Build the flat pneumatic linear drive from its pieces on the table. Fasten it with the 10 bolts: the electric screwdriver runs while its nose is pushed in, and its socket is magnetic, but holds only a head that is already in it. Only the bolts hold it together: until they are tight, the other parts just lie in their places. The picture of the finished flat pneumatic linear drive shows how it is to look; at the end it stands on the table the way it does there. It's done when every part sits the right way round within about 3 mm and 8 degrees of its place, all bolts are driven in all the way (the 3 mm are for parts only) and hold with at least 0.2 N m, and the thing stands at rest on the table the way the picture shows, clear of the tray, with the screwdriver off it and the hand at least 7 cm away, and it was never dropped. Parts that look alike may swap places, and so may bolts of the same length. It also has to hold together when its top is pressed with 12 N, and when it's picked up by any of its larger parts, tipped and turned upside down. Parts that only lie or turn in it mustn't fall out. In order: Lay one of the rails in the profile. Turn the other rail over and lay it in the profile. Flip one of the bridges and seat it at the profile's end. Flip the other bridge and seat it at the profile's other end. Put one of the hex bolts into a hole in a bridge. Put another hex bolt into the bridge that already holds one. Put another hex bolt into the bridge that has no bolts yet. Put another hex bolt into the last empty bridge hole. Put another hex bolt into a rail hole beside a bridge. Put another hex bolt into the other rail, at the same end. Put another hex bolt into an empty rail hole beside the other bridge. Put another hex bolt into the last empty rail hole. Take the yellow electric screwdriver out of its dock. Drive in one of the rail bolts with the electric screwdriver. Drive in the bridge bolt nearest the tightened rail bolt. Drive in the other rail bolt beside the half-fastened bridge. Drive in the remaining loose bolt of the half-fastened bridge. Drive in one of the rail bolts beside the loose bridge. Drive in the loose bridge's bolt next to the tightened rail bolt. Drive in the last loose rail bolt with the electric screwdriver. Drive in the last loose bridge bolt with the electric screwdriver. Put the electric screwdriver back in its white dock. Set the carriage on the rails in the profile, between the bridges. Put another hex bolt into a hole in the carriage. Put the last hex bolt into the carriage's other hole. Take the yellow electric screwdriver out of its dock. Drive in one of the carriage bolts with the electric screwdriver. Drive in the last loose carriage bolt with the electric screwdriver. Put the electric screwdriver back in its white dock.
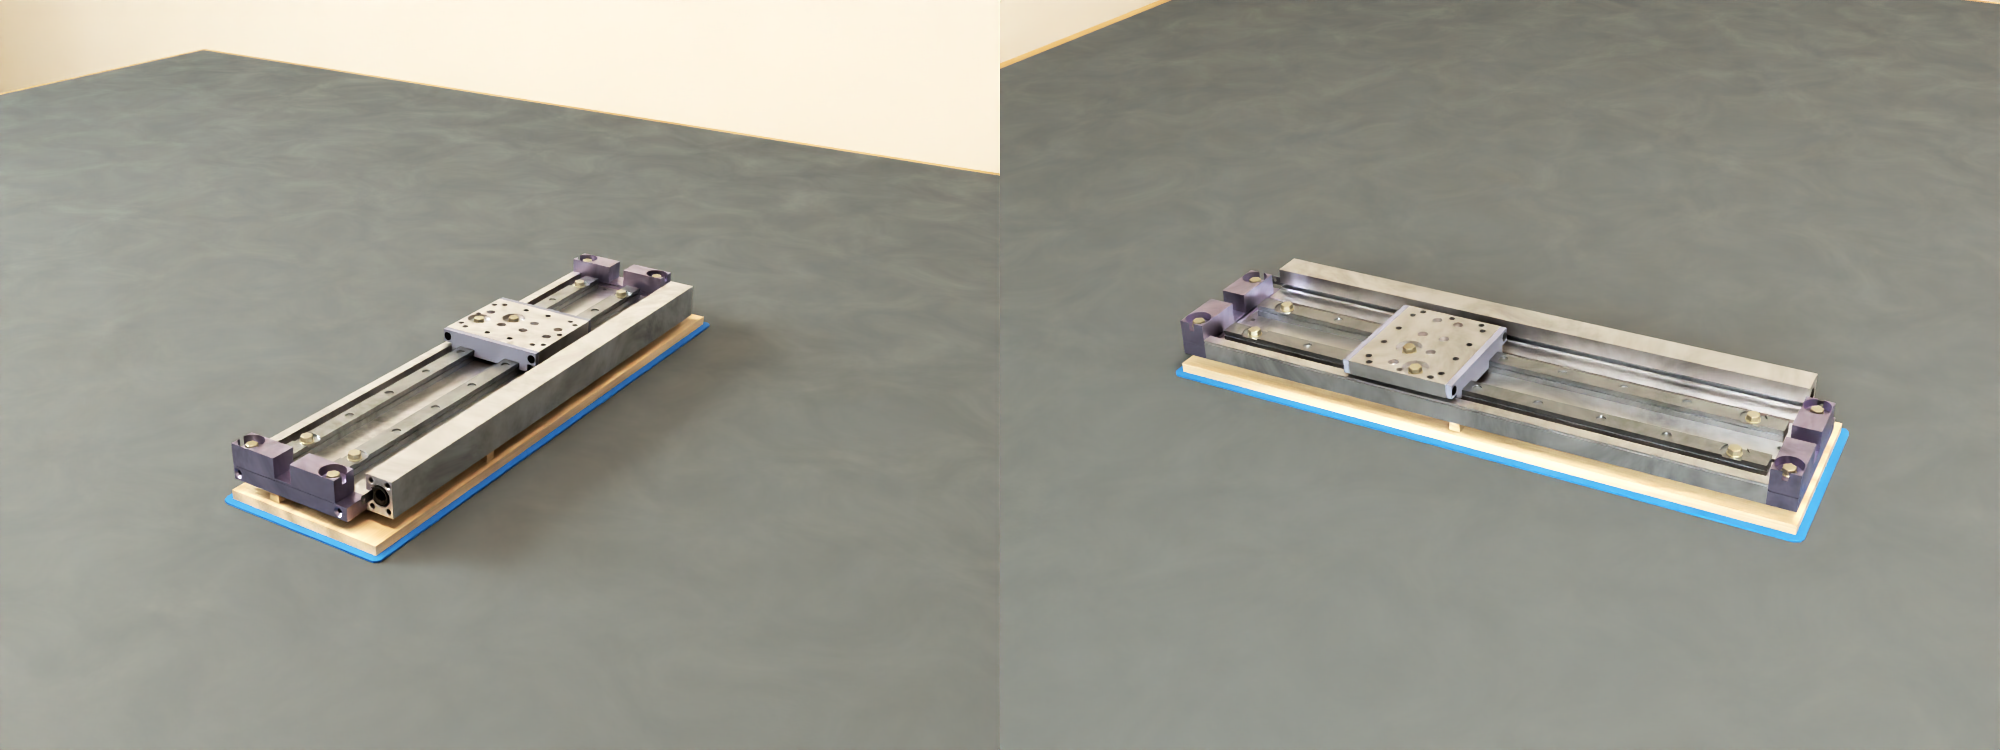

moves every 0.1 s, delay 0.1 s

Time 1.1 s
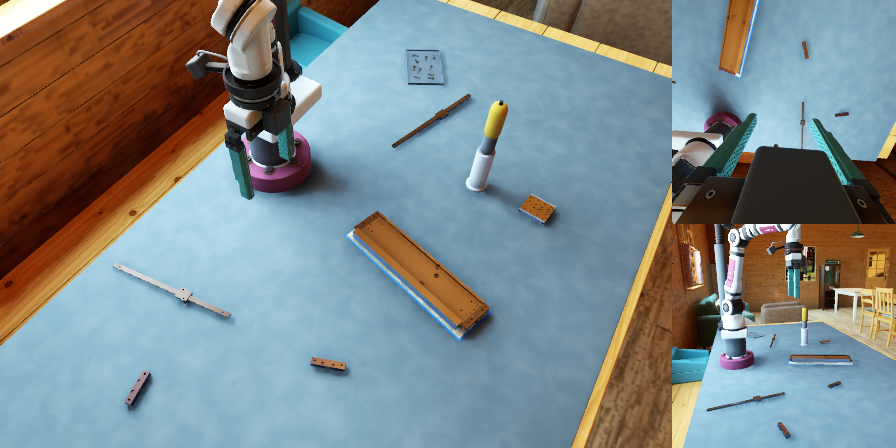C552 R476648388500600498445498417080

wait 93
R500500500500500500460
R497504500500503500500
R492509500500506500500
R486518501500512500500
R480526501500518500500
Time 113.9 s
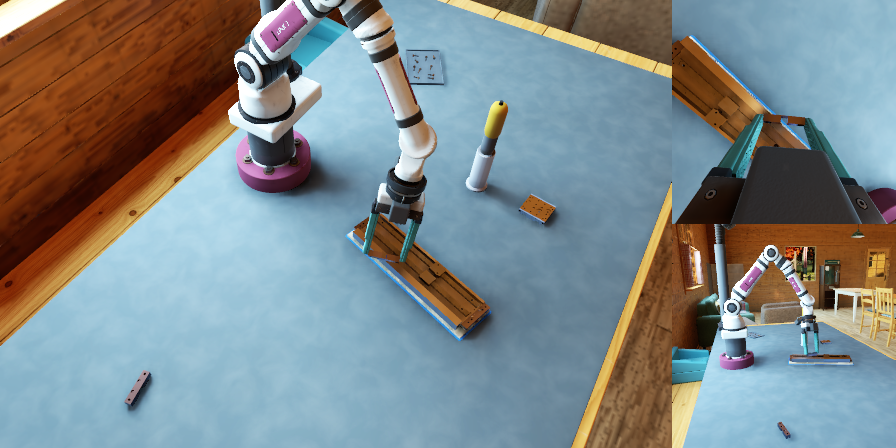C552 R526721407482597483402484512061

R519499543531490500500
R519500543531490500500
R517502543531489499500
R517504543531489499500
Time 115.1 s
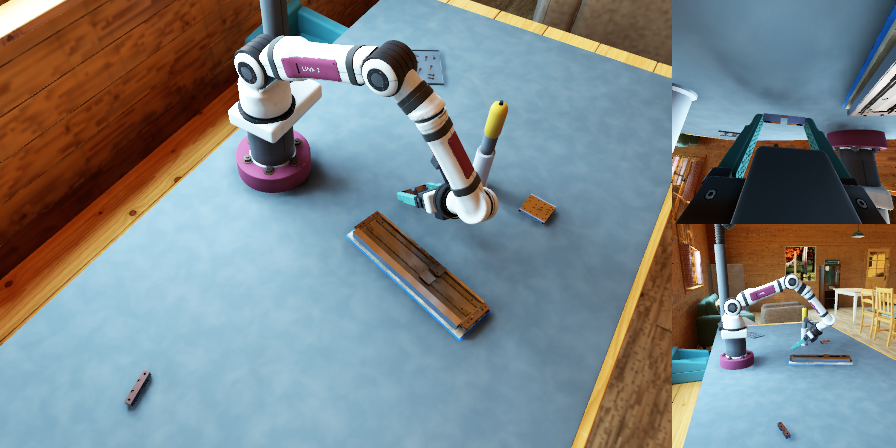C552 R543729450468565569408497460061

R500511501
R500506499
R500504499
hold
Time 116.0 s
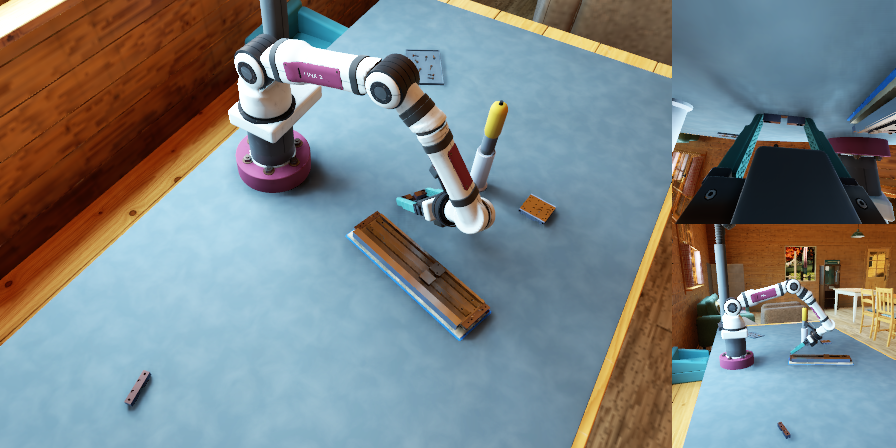C552 R543734450469564570408498460061

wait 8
R500501500499500500515
R500501500499500500512
hold
hold
R500499500
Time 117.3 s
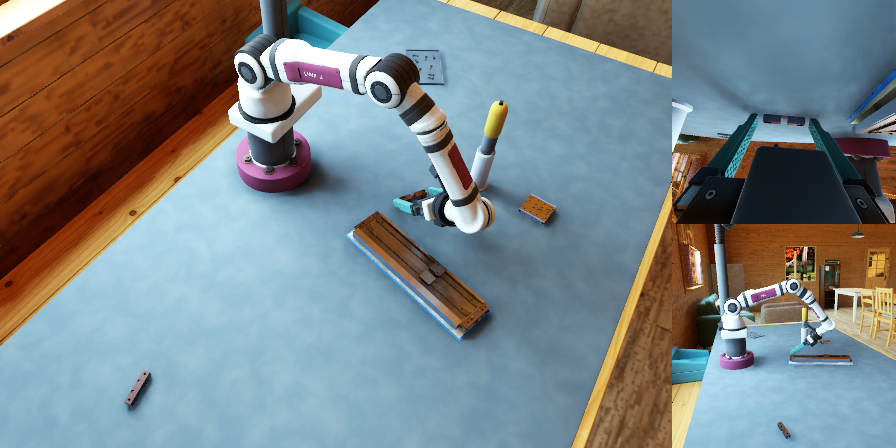C552 R543734450469565569408498460073

R500497500
R500494500
R499488500
R499483501499500499500
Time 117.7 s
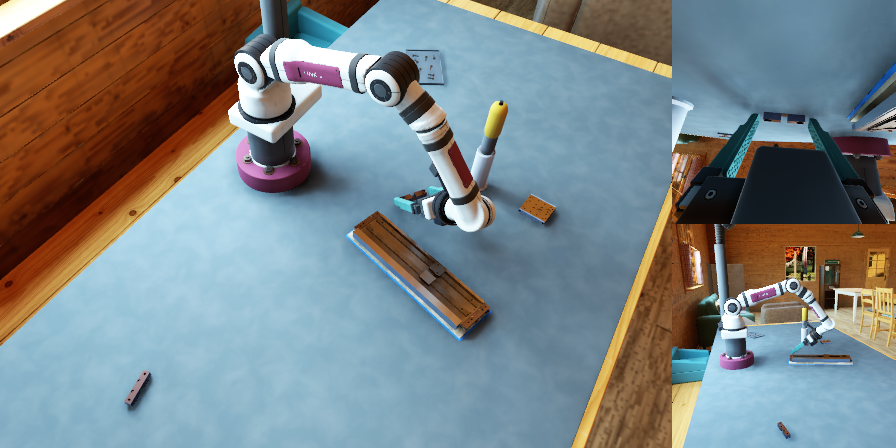C552 R543733450469565569408498460073

R499483502495500498500
R499486503492500497505
R498494504491500497500
R498501505492500497500
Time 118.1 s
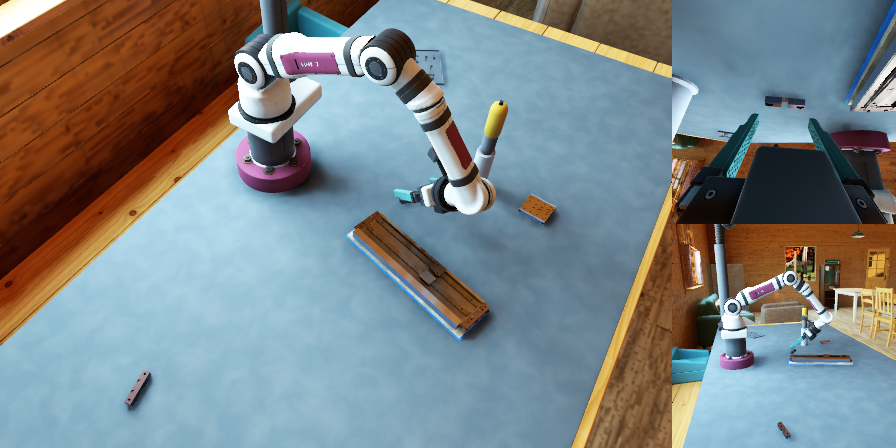C552 R543726451471570565408498461073

R499505503494500498497
R500506501497500499500
R500504501
hold
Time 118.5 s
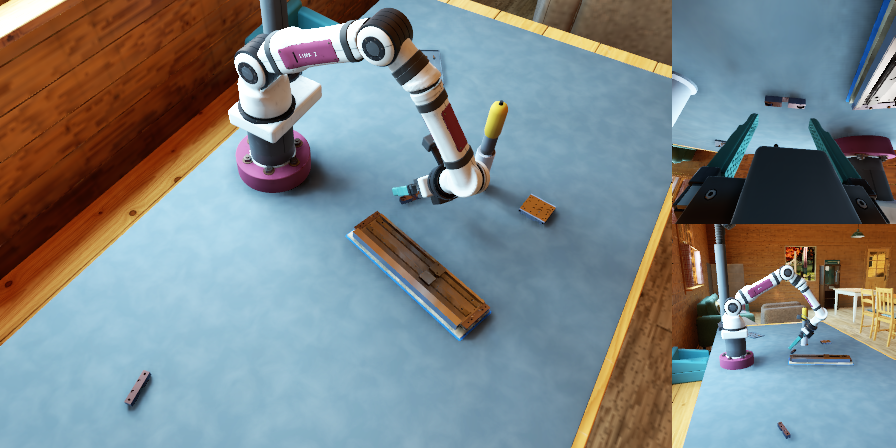C552 R542728452474577558408498461075

hold
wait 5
R500500500499500500500
hold
hold
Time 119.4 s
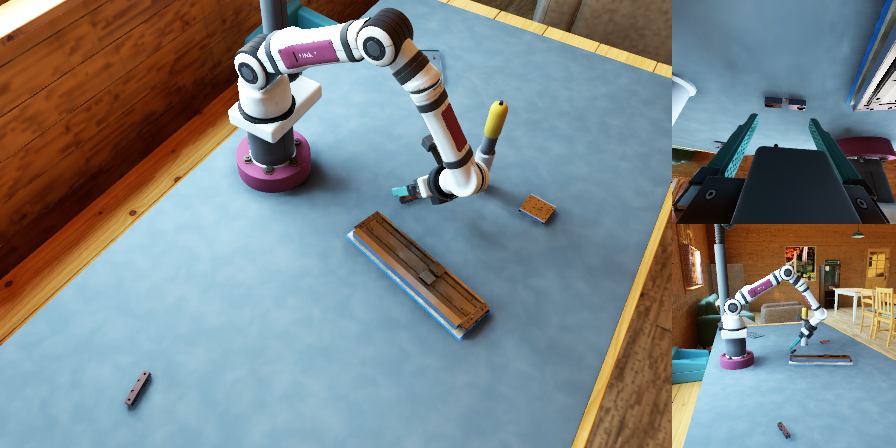C552 R542728453474577558408498461075

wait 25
R500501500
R500504500
R500507500
R500510500
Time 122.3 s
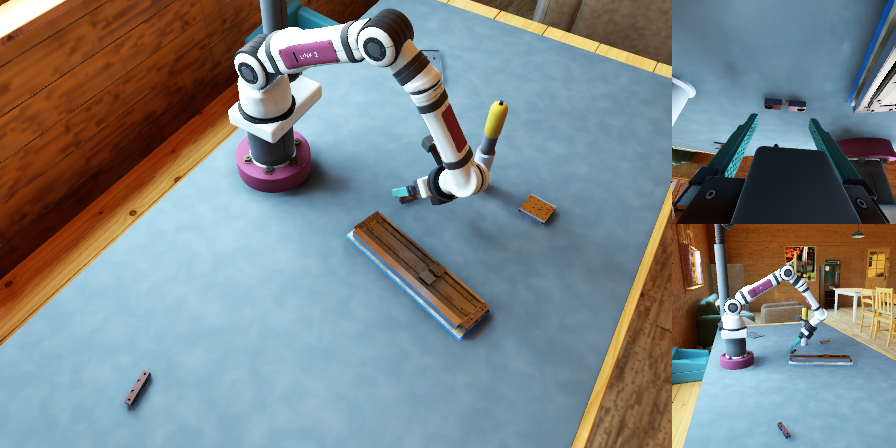C552 R542729453474577558408498461075

R500512500
R500510500
R500506500500500500460
R500503499500500499460
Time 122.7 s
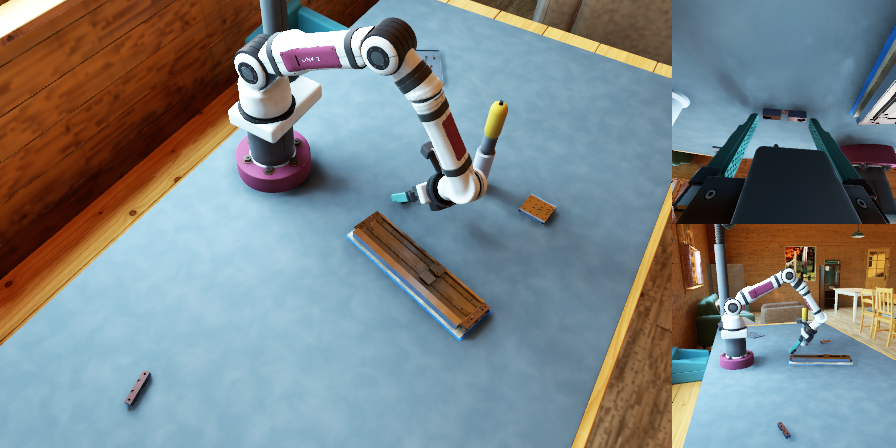C552 R542733453473577558408497461075

R500501500500500499460
R500500500500500500490
R500500500500500500490
R500500500500500500490
hold
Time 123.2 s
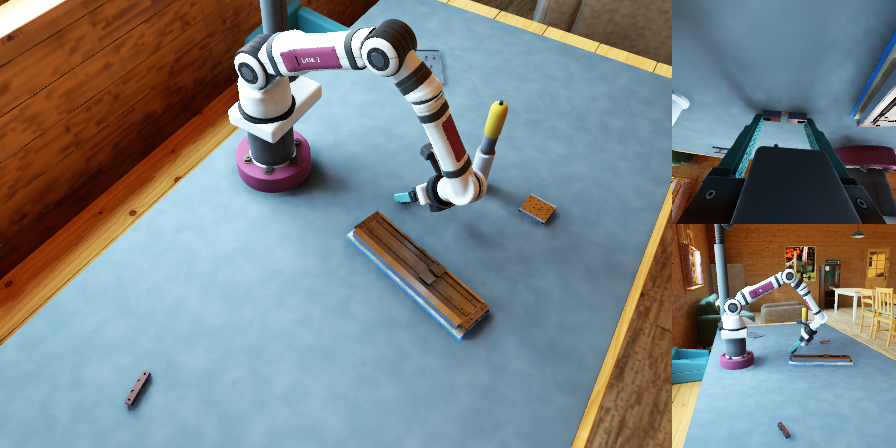C552 R542734452474577558408498461061

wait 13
R500497500
R500493500
R497487498500499500500
R493481495500497500500
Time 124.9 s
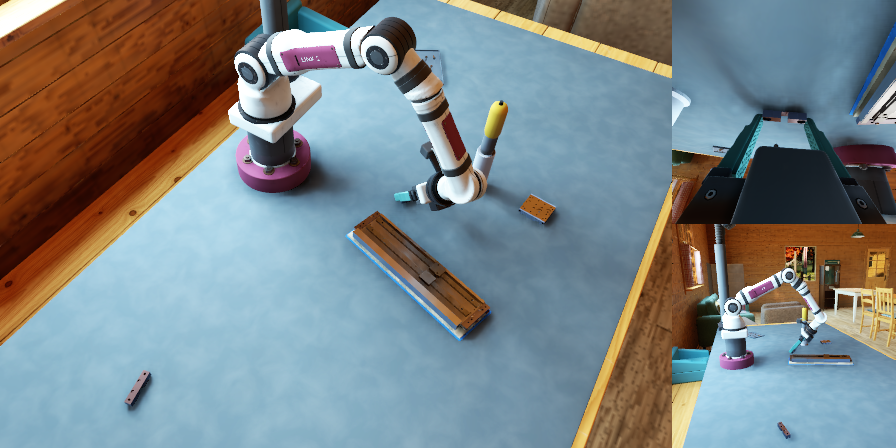C552 R542732452474577558408498461061

R487479490500495500500
R480479485500493501500
R471484480501490501500
R465490476500487501500
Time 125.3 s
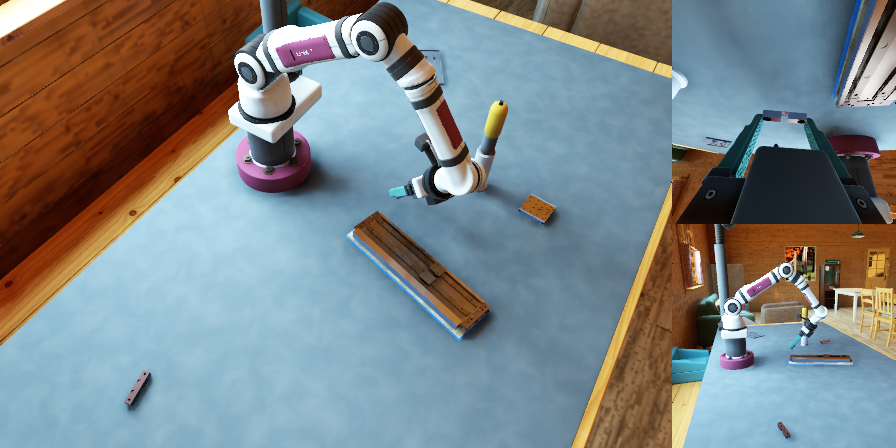C552 R537724448471578556410499456061

R462496474500486501500
R464501475500486501500
R470505479500489501500
R479508484499492501500
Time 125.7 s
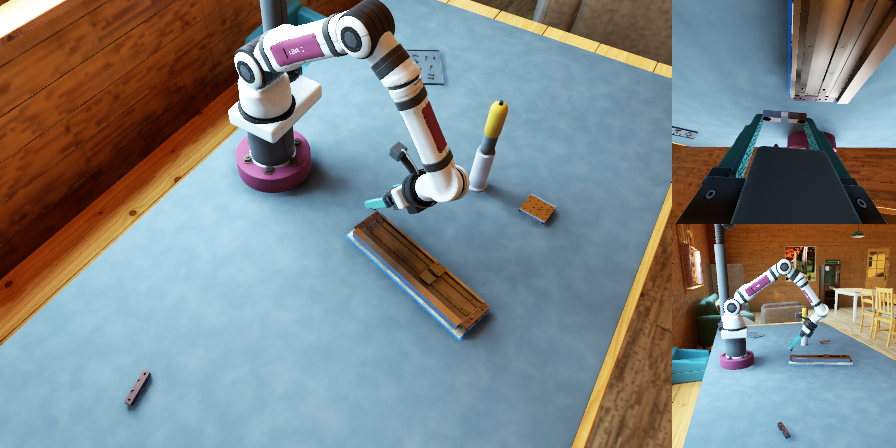C552 R522722438462577550420499440061

R487508490499495501500
R494507495
R499505499
R500502500
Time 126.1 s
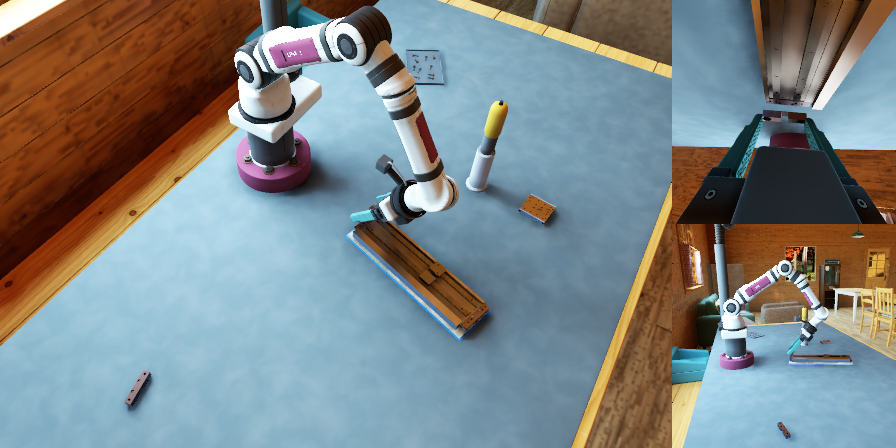C552 R516725434457577547425498434061

hold
hold
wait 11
R500503500
R501505499
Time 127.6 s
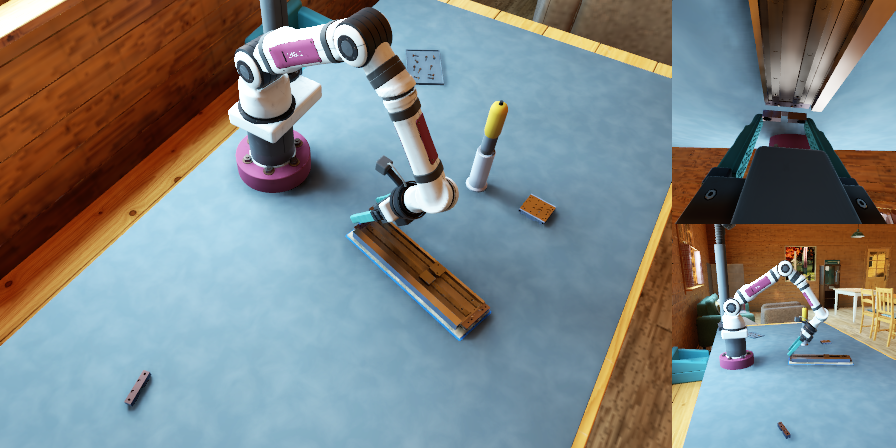C552 R516725434457577547425498434061

R501506499
R500506500
R500505500
R500504500
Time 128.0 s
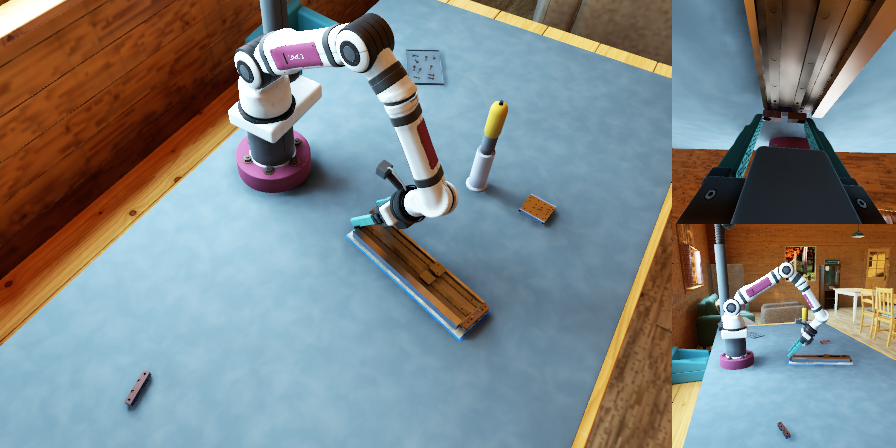C552 R516728433457577547425498434061

R500504500
R500504500
R500504500
hold
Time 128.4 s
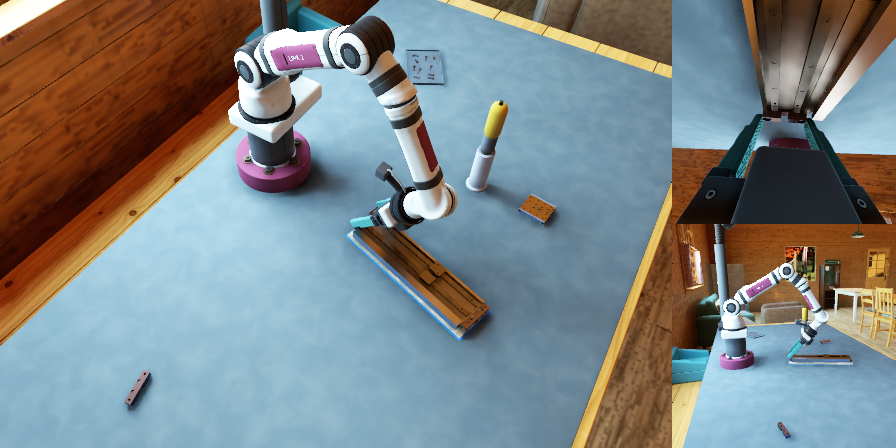C552 R516729433457577547425499434061

hold
hold
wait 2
R501502500
R501501501
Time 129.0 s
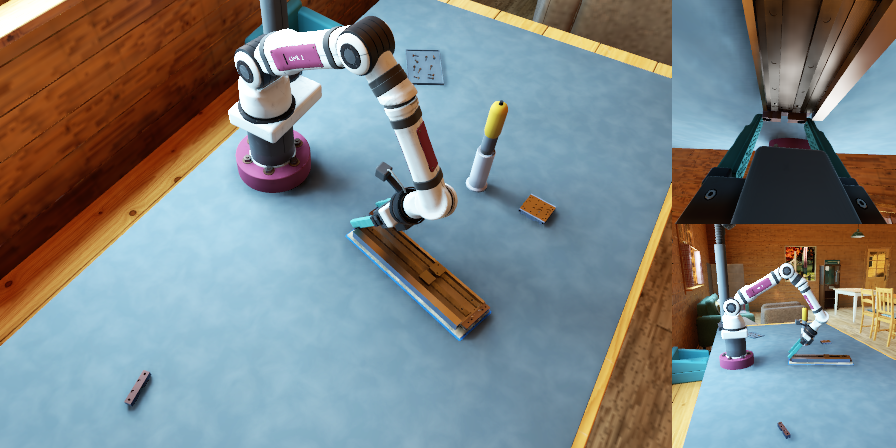C552 R516729433457577547425499434061

R502501501
hold
R501502501500500500500
hold
hold
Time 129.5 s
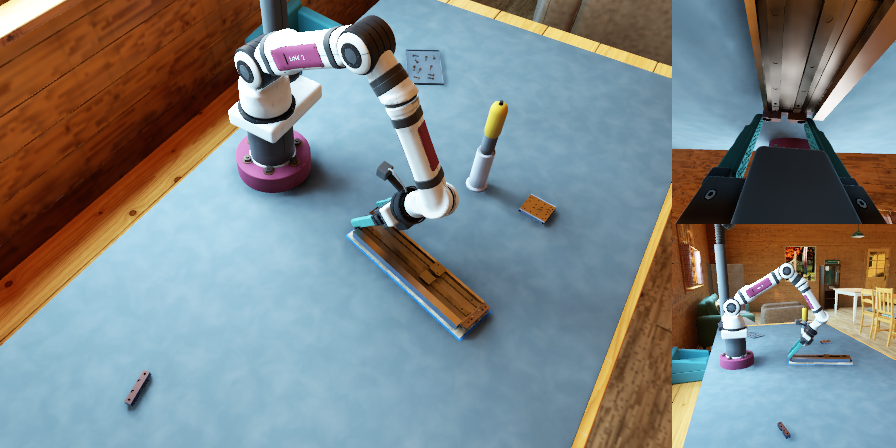C552 R517729434457577547425498434061

hold
hold
R501501500
R500501500
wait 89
R500500500
R500499500
R499498500
R499497500
hold
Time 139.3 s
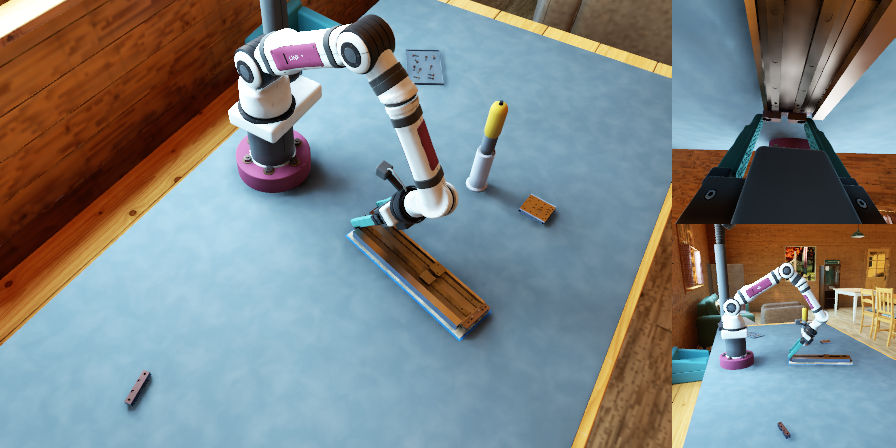C552 R516728434457577547425498434061

hold
hold
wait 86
R500500500501500502500
R500501500502500502500
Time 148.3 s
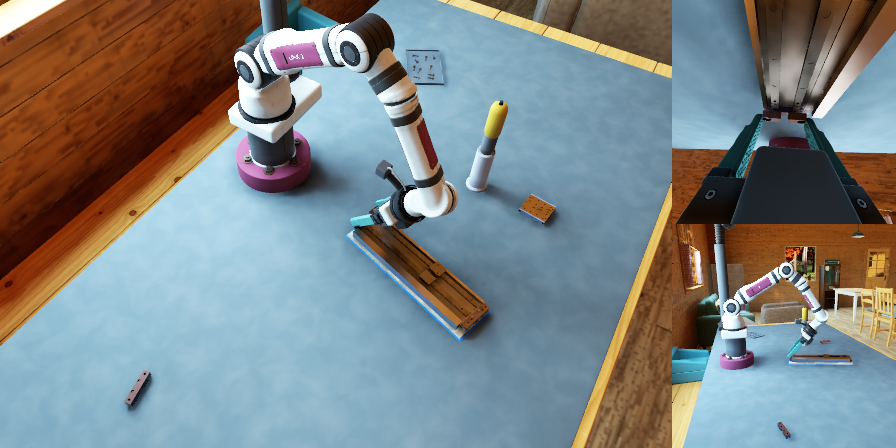C552 R516728434457577547425498434061

hold
R500502500
R500502500
R500502500
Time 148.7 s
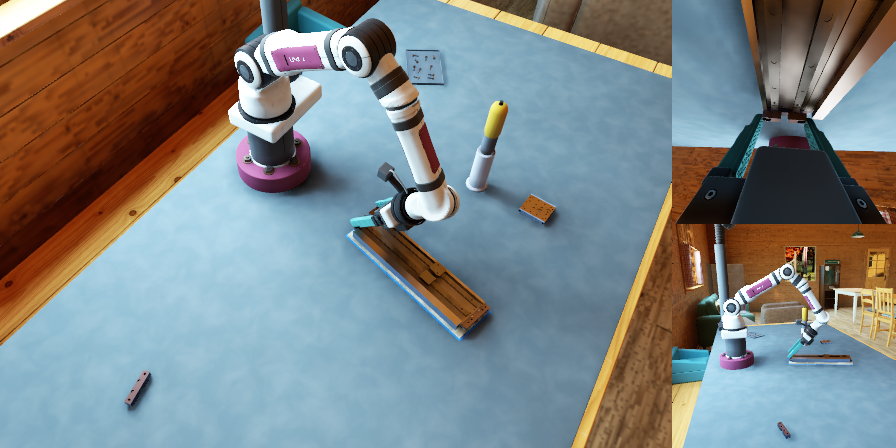C552 R516728434456576548425498434061

R500502500
R500502500
hold
hold
hold
